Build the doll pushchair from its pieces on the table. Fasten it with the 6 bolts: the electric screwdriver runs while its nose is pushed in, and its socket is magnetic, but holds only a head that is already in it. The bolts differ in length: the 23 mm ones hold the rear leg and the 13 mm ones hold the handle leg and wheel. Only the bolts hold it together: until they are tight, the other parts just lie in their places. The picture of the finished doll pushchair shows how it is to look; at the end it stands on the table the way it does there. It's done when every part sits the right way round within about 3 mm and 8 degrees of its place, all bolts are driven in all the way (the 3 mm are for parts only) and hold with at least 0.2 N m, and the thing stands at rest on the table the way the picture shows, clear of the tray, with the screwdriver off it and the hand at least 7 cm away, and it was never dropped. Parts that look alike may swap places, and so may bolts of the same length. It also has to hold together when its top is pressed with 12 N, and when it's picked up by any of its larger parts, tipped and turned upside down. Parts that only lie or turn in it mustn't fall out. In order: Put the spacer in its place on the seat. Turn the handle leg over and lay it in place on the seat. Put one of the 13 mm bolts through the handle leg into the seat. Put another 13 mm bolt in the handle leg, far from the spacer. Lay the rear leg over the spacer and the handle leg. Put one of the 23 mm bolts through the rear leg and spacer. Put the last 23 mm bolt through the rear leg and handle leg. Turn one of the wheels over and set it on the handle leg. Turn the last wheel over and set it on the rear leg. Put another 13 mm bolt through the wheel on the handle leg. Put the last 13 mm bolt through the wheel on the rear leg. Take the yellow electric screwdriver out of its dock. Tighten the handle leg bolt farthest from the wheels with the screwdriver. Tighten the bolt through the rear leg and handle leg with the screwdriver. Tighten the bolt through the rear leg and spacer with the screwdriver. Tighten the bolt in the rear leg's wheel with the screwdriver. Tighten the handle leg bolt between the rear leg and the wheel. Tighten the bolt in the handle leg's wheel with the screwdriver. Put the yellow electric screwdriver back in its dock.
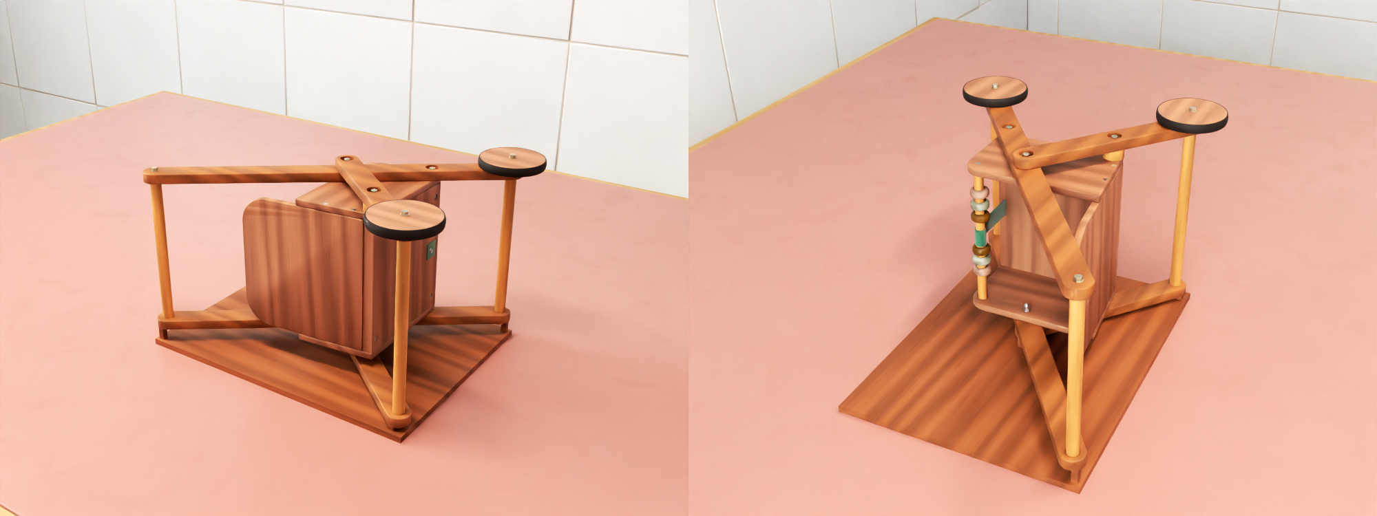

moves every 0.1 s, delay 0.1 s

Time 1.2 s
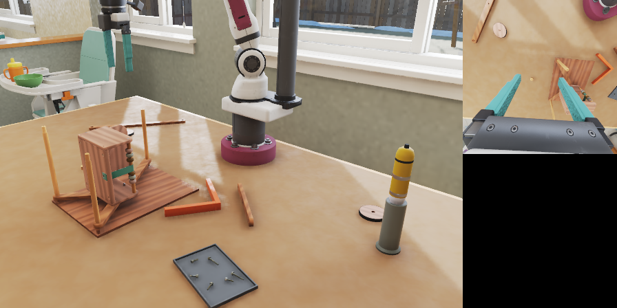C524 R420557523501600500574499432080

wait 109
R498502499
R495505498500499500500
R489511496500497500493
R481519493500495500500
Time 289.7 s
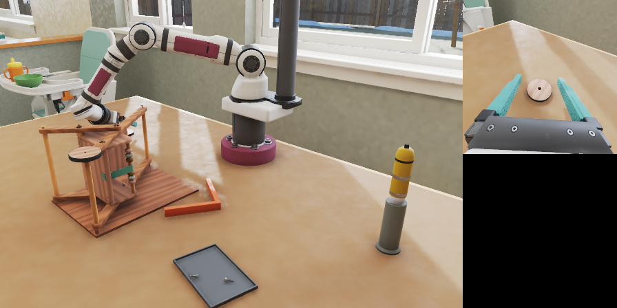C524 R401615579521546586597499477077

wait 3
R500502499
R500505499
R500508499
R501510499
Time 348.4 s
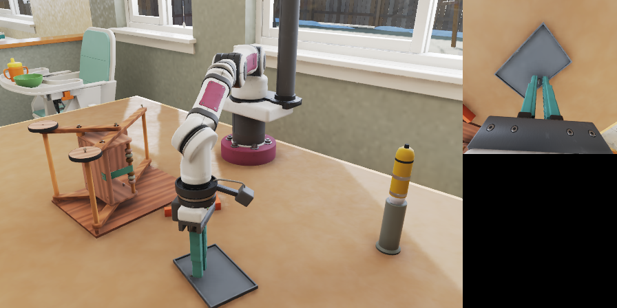C524 R484621389500600498477498403011

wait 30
R500501500
R500502500500499500500
R500504500
R499505500500498500500
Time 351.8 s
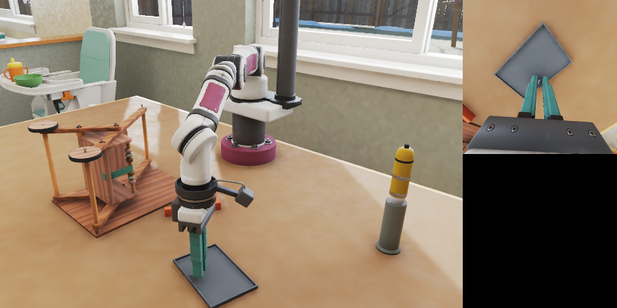C524 R484622389500600498478498403011

R499504500
R500504500
hold
R500502500
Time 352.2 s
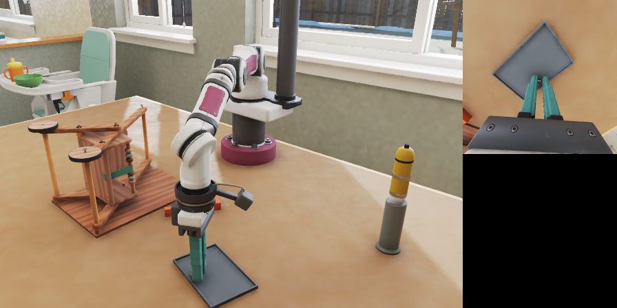C524 R484624389500600498479498402011

R500502500
R500503500
hold
hold
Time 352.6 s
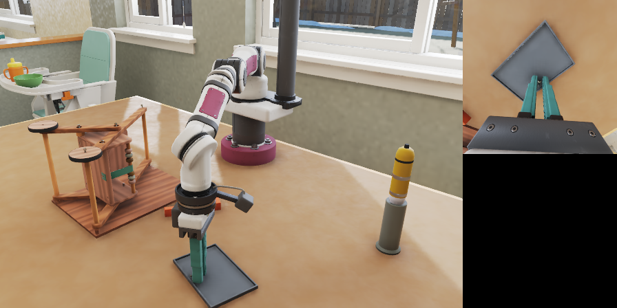C524 R484625389500600498479498402011

R501500500500500500490
hold
hold
hold
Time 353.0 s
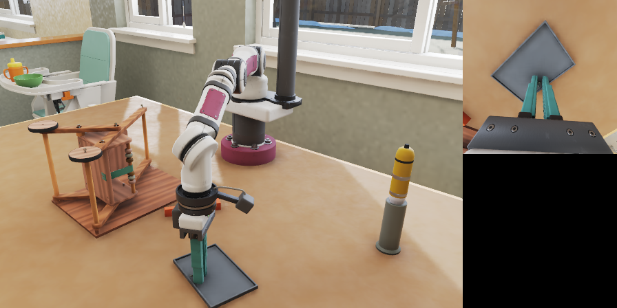C524 R484625389500600498479498402006

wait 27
R500497501
R500494501
R498487502500499501500
R496481504501497502500
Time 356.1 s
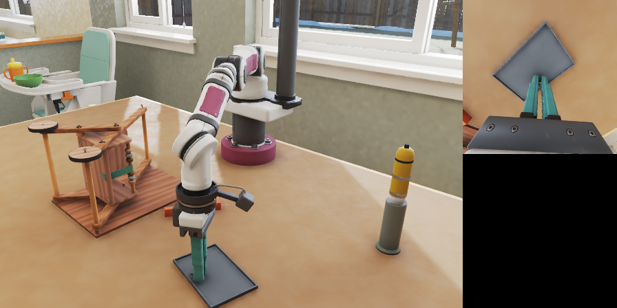C524 R484623389500600498479498402006

R490475509502493503500
R485471515503490504500
R479468520505486506500
R474467524507482508500
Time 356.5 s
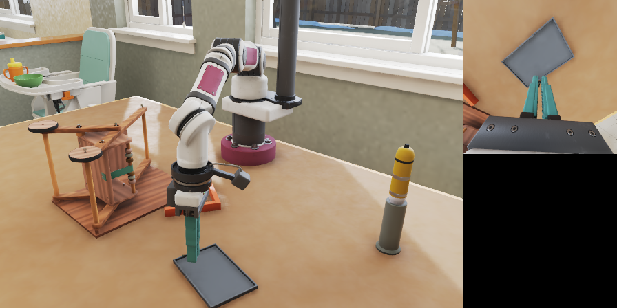C524 R477610394494600500494500400006

R472467526509481508500
R472468527509480508500
R472467528510480508500
R472465529511480508500
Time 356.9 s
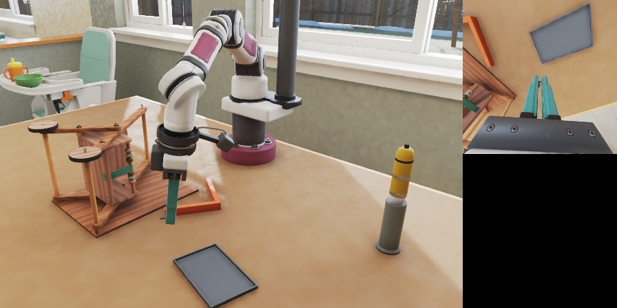C524 R465596406481598507522512403006

R472464530512480508500
R472465531513479507500
R471465530515479507500
R470465529516479507500
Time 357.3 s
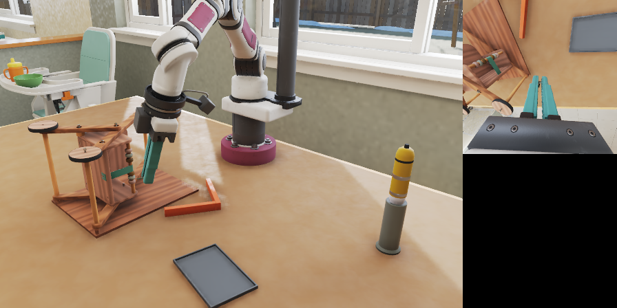C524 R455583416470594514545527415006

R469466530517478506500
R468468530519477506500
R467469529521477505500
R466470528523477505500
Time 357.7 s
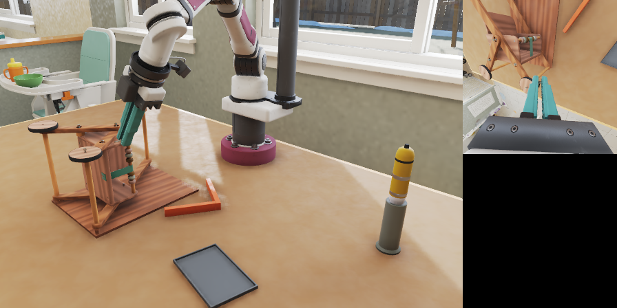C524 R441569429455586524565550443006

R465471525525476505500
R462473524528475504500
R460480522530475503500
R459486520533475502500
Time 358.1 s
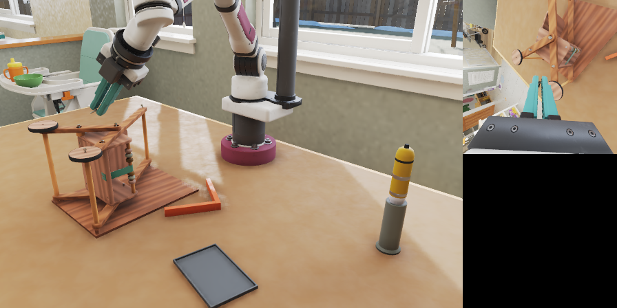C524 R426557440441573535575566490006

R459493517535476501500
R459499514537478500500
R460504510538479500500
R460507506539480499500
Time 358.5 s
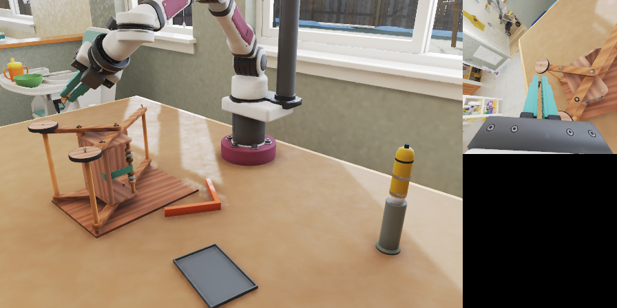C524 R408555446427552545568556547006

R461512501540482497500
R463516498539485497500
R468517496535487497500
R474515496530490498500
